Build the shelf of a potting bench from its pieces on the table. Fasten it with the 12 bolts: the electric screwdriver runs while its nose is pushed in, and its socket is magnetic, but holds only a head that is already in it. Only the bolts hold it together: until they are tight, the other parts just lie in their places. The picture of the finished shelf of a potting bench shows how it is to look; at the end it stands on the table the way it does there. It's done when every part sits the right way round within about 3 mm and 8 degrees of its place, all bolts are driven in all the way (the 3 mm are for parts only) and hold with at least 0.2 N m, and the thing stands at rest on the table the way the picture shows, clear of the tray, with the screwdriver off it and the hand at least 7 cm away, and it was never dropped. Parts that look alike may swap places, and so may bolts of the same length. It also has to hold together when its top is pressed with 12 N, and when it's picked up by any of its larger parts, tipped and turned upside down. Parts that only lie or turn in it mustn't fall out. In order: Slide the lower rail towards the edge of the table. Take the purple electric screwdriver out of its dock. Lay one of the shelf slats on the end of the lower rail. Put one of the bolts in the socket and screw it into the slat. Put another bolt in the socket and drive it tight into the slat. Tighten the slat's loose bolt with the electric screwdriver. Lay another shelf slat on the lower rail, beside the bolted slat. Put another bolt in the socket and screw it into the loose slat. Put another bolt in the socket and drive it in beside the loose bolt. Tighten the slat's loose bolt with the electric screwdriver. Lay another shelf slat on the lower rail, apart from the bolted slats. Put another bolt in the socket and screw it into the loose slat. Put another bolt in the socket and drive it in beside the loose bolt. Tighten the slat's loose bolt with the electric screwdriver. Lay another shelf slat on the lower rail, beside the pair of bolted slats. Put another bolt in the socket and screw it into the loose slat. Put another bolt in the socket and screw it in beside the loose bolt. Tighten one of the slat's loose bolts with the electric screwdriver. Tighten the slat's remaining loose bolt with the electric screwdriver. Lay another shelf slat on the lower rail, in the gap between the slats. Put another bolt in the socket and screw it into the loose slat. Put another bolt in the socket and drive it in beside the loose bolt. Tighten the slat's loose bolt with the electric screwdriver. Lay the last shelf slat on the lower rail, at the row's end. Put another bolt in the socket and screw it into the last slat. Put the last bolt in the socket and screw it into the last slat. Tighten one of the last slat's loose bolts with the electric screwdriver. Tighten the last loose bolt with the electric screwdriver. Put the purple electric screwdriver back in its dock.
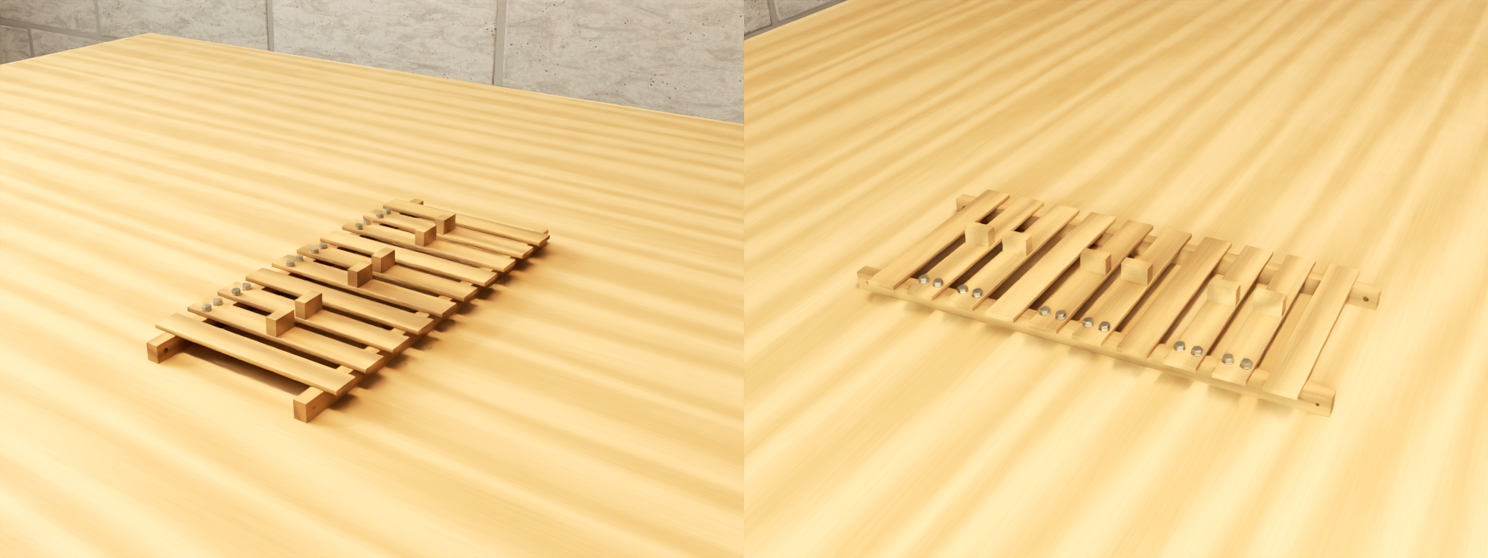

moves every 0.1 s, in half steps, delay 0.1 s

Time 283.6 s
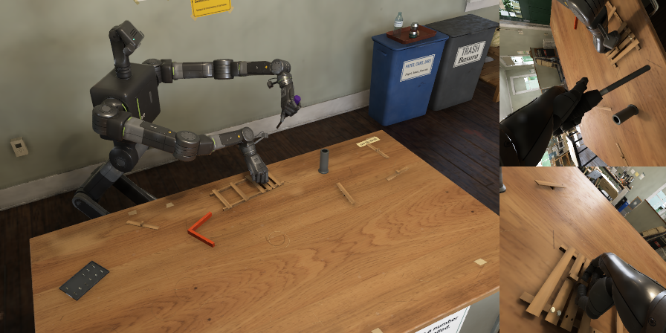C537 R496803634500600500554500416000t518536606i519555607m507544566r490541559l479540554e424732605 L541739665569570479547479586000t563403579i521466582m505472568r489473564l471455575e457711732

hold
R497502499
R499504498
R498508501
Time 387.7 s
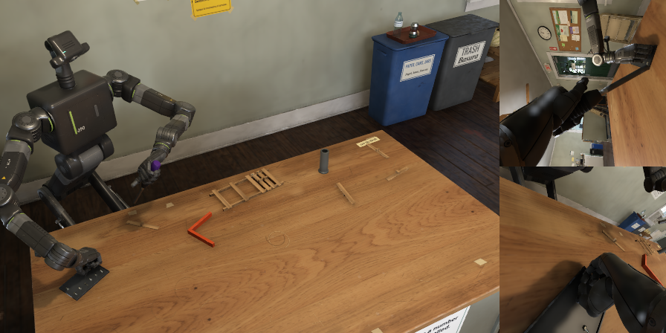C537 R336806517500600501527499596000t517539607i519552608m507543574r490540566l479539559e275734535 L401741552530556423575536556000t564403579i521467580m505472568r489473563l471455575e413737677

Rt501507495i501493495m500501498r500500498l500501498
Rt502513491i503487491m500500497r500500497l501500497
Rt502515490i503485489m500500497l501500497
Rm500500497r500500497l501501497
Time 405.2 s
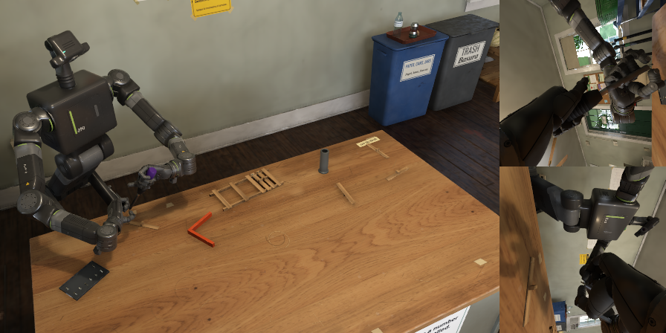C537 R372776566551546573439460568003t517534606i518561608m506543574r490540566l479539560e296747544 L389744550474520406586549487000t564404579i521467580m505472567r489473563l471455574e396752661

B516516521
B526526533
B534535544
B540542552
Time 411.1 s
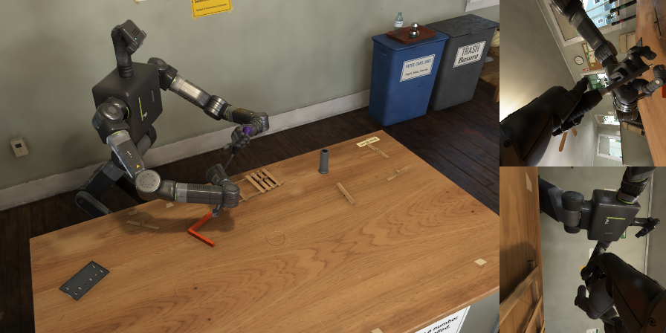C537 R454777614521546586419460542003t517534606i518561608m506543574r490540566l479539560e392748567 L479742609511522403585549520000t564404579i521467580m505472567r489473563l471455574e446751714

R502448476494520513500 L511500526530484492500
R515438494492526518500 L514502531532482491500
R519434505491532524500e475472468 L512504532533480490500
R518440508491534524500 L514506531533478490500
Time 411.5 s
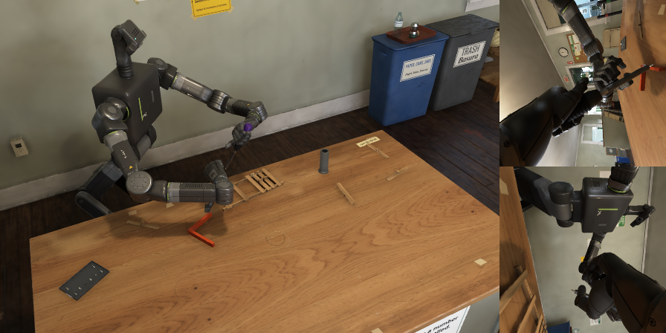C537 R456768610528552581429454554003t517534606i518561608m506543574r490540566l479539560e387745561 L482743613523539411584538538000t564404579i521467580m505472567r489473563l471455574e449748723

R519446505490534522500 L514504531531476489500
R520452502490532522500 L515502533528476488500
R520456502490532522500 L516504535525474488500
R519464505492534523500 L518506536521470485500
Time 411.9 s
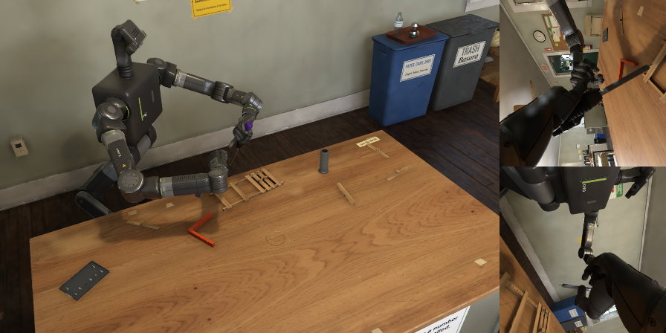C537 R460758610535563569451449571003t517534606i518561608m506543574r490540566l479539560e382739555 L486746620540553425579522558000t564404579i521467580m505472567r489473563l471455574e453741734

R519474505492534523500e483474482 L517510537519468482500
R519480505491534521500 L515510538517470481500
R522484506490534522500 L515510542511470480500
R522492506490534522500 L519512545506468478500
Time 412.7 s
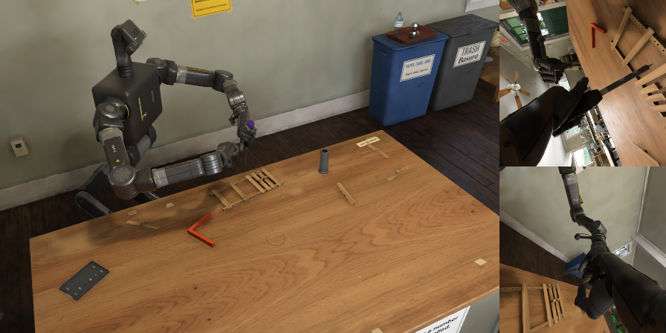C537 R469755610538582542504453588003t517534606i518561608m506543574r490540566l479539560e378730550 L496751636579543456550495586000t564404579i521467579m505472567r489473563l471455574e453735751

R524520502490534522500 L521534541489488477500
R525526504490534522500e514476501 L514542529490492483500
R525532504490534522500 L505544516
R525538504490532522500 L499534505498498497500
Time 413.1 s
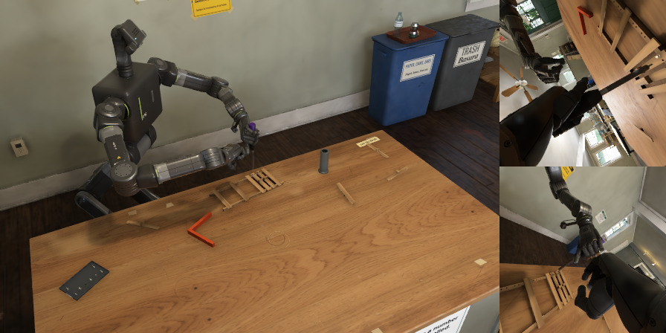C537 R474760610532590528532462587003t517534606i518561608m506543574r490540566l479539560e380727550 L501758644587527460543496590000t564404579i521467579m505472567r489473563l471455574e446746757

R525546504490532522500
R528552505490534522500 L497504499
R525556504490534522500
R523562503490534522500e538488517
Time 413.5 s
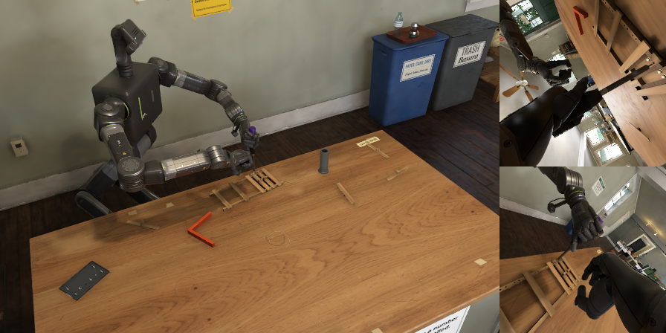C537 R479770610522596516555474579003t517534606i518561608m506543574r490540566l479539560e385724552 L500762644588526460542495590000t564404579i521467579m505472567r489473563l471455574e443750757

R520570502490534522500
R520578502490532522500
R522582501491532521500
R522576501490530519500e545508534
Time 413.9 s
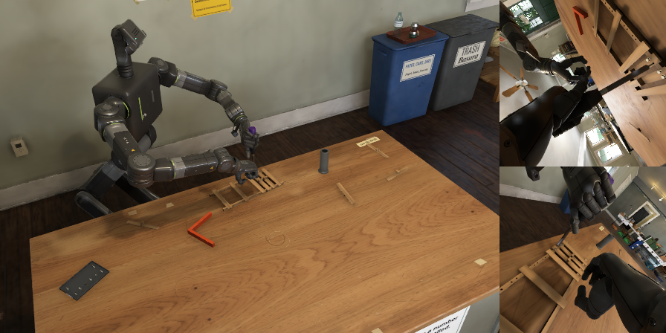C537 R483785610509599506575489566003t517534606i518561608m506543574r490540566l479539560e393723556 L500762644588527460542495590000t564404579i521467579m505472567r489473563l471455574e443751757

R517558502493524516500
R510536501494514510500
hold
hold
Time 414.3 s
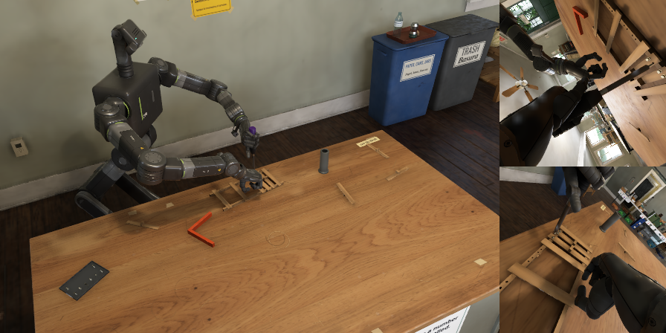C537 R486796610499600501584500555003t517534606i518561608m506543574r490540566l479539560e400725562 L501762644588527460542495590000t564404579i521467579m505472567r489473563l471455574e443751757

hold
R498498501
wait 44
L499498498
L500502496
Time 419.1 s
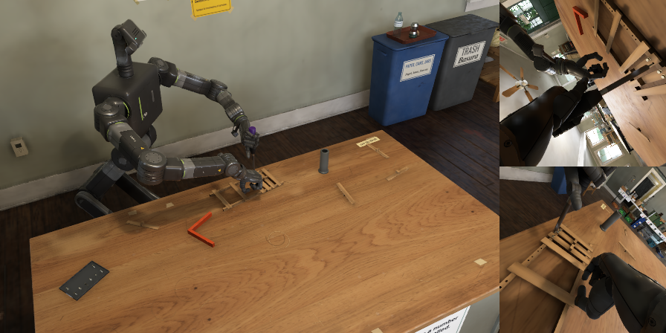C537 R485796609499600501584500555003t517534606i518561608m506543574r490540566l479539560e400725562 L500762644588527460542495590000t564404579i521467579m505472567r489473563l471455574e443751757

L500504493
hold
L499502498
L498502501
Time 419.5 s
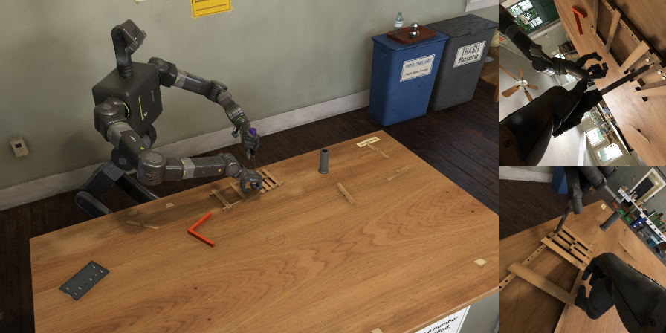C537 R486796609499600501584500555003t517534606i518561608m506543574r490540566l479539560e400725562 L501763642588527460542495590000t564404579i521467579m505472567r489473563l471455574e443751756

hold
hold
L498498501
hold
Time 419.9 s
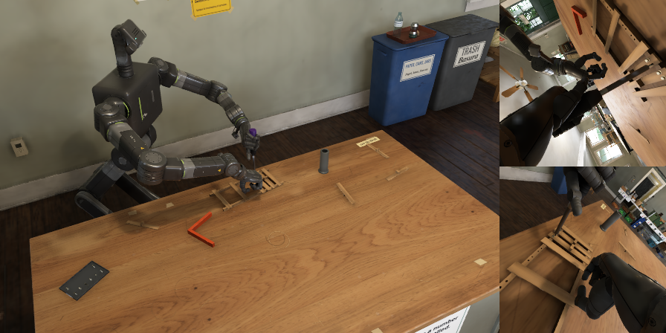C537 R485796609499600501584500555003t517534606i518561608m506543574r490540566l479539560e400725562 L501763642588527460542495590000t564404579i521467579m505472567r489473563l471455574e443751756

hold
hold
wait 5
L498496501
L497496502
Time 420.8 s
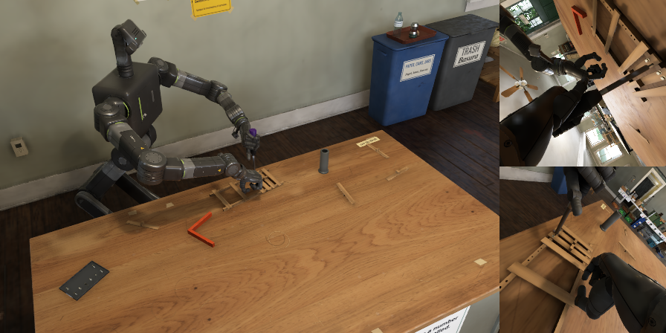C537 R485796609499600501584500555003t517534606i518561608m506543574r490540566l479539560e400725562 L501763642588527460542495590000t564404579i521467579m505472567r489473563l471455574e443751756

hold
L495496503
hold
hold
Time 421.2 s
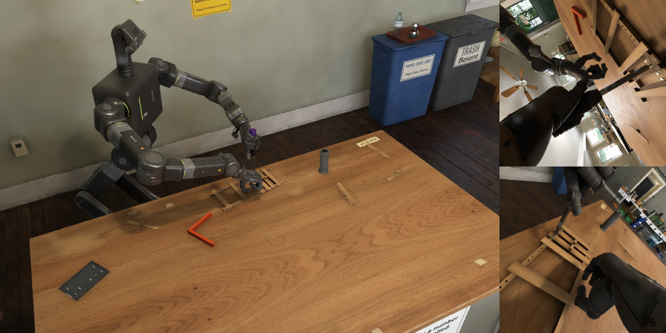C537 R486796610499600501584500555003t517534606i518561608m506543574r490540566l479539560e400725562 L501763643588527460542495590000t564404579i521467579m505472567r489473563l471455574e443751756

hold
L497498499
hold
hold
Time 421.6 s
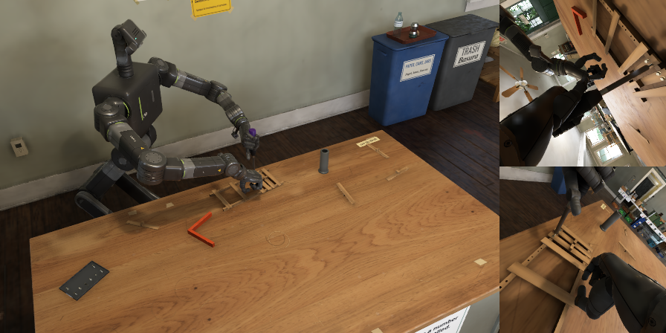C537 R485796610499600501584500555003t517534606i518561608m506543574r490540566l479539560e400725562 L501763643588527460542495590000t564404579i521467579m505472567r489473563l471455574e443752756

hold
hold
hold
hold
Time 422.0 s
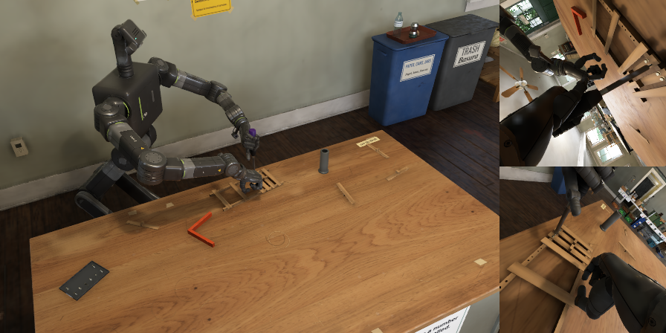C537 R486796609499600501584500555003t517534606i518561608m506543574r490540566l479539560e400725562 L501764642588527460542495590000t564404579i521467579m505472567r489473563l471455574e443752756

hold
hold
hold
hold
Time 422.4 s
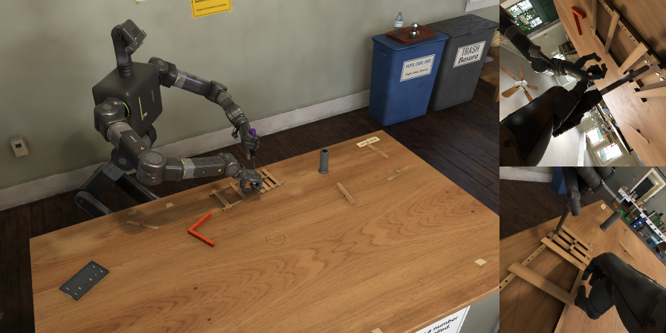C537 R485796609499600501584500555003t517534606i518561608m506543574r490540566l479539560e400725562 L501764642588527460542495590000t564404579i521467579m505472567r489473563l471455574e443752756

L498498501
hold
L499500503
hold
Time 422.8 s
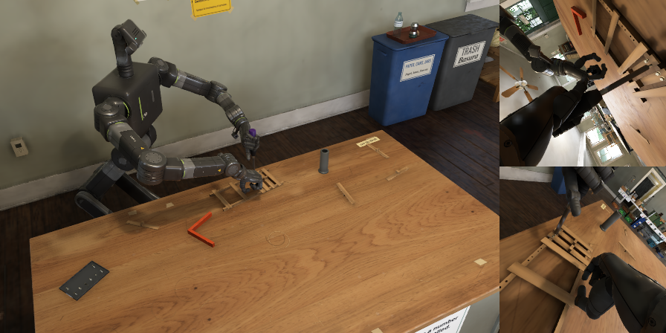C537 R485796609499600501584500555003t517534606i518561608m506543574r490540566l479539560e400725562 L501764642588527460542495590000t564404579i521467579m505472567r489473563l471455574e443752756

hold
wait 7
L497498499
L497500499e504494500
L497502499
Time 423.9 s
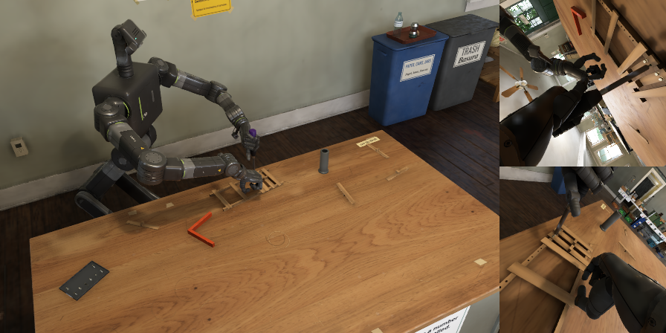C537 R485796609499600501584500555003t517534606i518561608m506543574r490540566l479539560e400725562 L501764643588527460542495590000t564404579i521467579m505472567r489473563l471455574e443752756

L500502500
L500502500
L498502501
hold
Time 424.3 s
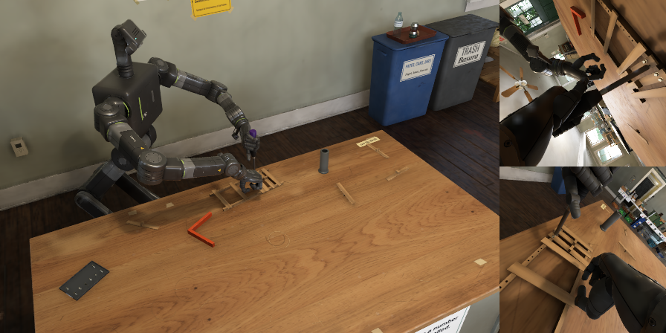C537 R485796610499600501584500555003t517534606i518561608m506543574r490540566l479539560e400725562 L501765642588527460542495590000t564404579i521467579m505472567r489473563l471455574e443751756

hold
hold
hold
hold
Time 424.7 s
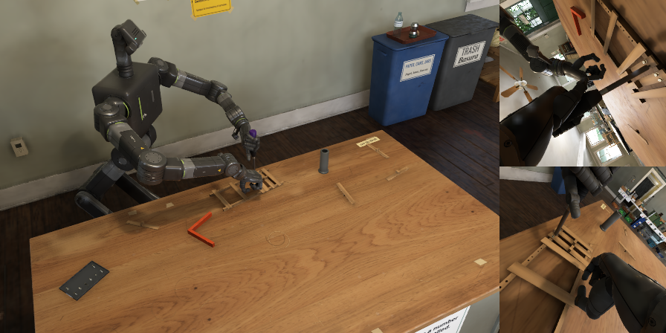C537 R485796609499600501584500555003t517534606i518561608m506543574r490540566l479539560e400725562 L501765642588527460543495590000t564404579i521467579m505472567r489473563l471455574e443751756

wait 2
L498500501
L500500500
L501500502
hold
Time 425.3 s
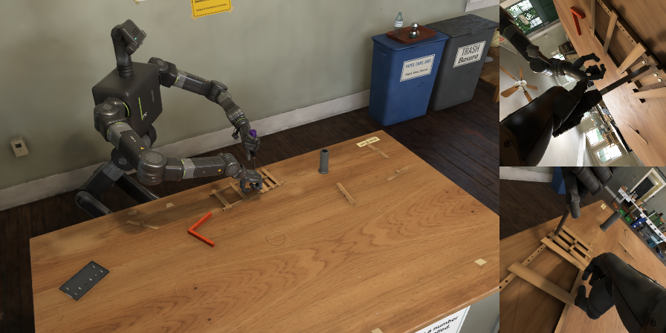C537 R485796610499600501584500555003t517534606i518561608m506543574r490540566l479539560e400725562 L501765642588527460542495590000t564404579i521467579m505472567r489473563l471455574e443751756

L499500505
L496500505
hold
L496498500
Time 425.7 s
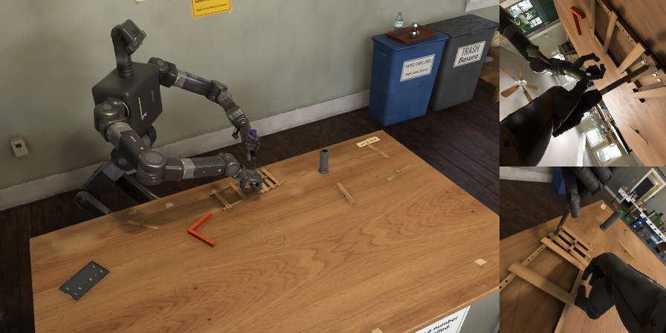C537 R485796609499600501584500555003t517534606i518561608m506543574r490540566l479539560e400725562 L501765643588527460542495590000t564403579i521467579m505472567r489473563l471455574e443751756

L495500499
L495500496
L498500497
L502500496
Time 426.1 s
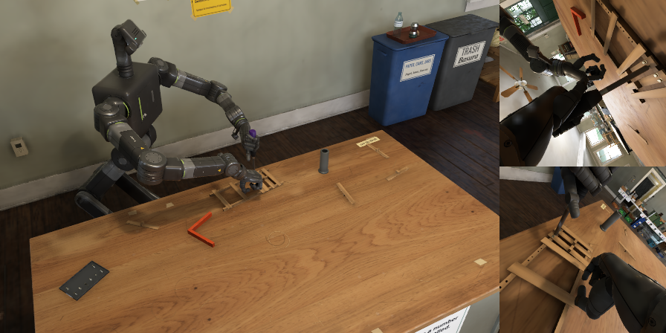C537 R485796610499600501584500555003t517534606i518561608m506543574r490540566l479539560e400725562 L501765642588527460542495590000t564404579i521467579m505472567r489473563l471455574e443752756

L503500498
L502500503
L501500506
L500500507
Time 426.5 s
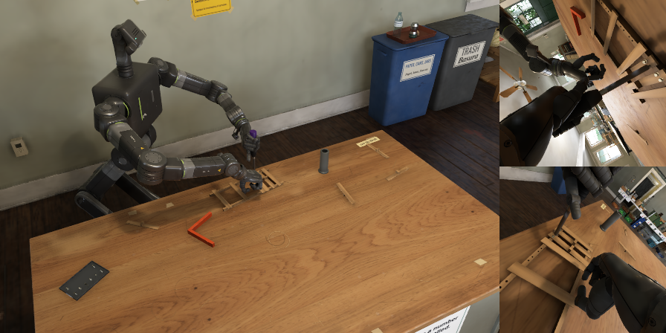C537 R485796609499600501584500555003t517534606i518561608m506543574r490540566l479539560e400725562 L501765642588528460543495590000t564404579i521467579m505472567r489473563l471455574e444751756

L496500505
L492498502
L493500500
L499500498
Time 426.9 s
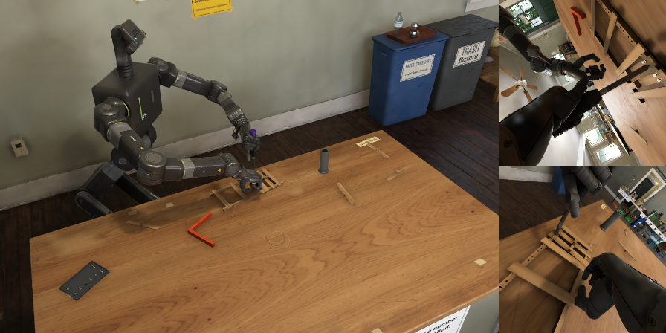C537 R485796609499600501584500555003t517534606i518561608m506543574r490540566l479539560e400725562 L501765643588527460542495590000t564403579i521467579m505472567r489473563l471455574e443752756

L502502499
L502504499
L502508499
hold
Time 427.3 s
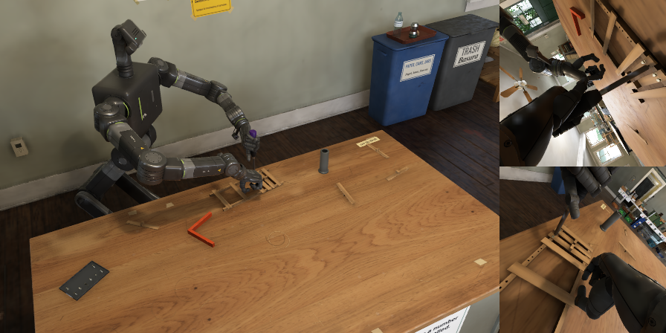C537 R485796610499600501584500555003t517534606i518561608m506543574r490540566l479539560e400725562 L501765642588527460542495590000t564403579i521467579m505472567r489473563l471455574e443752756

L500508500
hold
Li501500497
L500506500
